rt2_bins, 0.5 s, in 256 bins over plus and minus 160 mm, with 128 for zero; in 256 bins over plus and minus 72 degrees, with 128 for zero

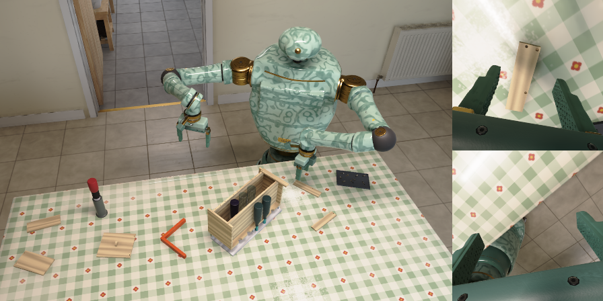R 422 -345 245, 0 0 -100, 0 -100 0, 110. L 299 112 79, 0 0 -100, -94 34 0, 63. Base. Camera 1584 138 1318, -71 -21 -67, -29 96 1

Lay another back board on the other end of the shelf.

0 128 128 128 128 128 128 0 138 149 105 128 128 128 137 128 128 128
